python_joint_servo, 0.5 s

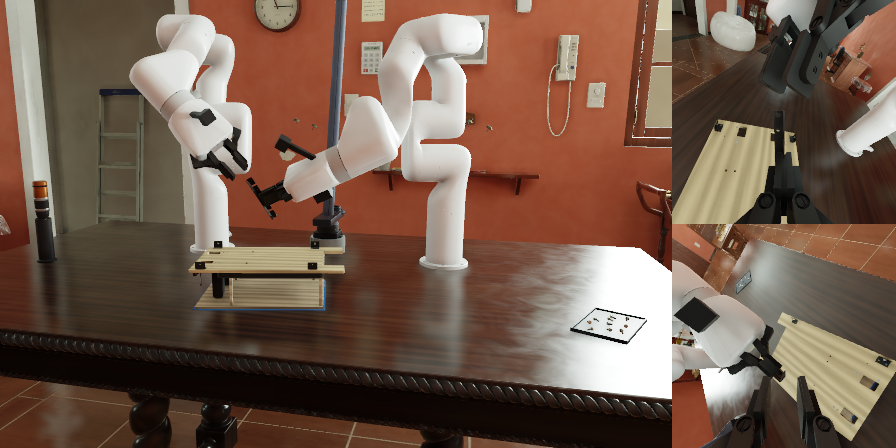R joints 12 -17 1 135 51 62 -49, 428 -100 284, 0 70 -71, 60 -57 -56, 27. L joints -17 -7 44 142 94 57 -107, 397 -25 218, 0 -90 -43, -92 -17 35, 0. Camera 1505 368 386, -96 -22 -19, -22 97 1
right.servo_j([0.210, -0.304, 0.015, 2.364, 0.895, 1.080, -0.864])
right.gripper.move(0.027)
left.servo_j([-0.292, -0.126, 0.775, 2.475, 1.642, 0.989, -1.874])
left.gripper.move(0.000)

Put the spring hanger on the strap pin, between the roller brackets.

right.servo_j([0.090, -0.405, -0.060, 2.394, 0.706, 1.218, -0.670])
right.gripper.move(0.062)
left.servo_j([-0.272, -0.136, 0.835, 2.407, 1.395, 0.826, -1.969])
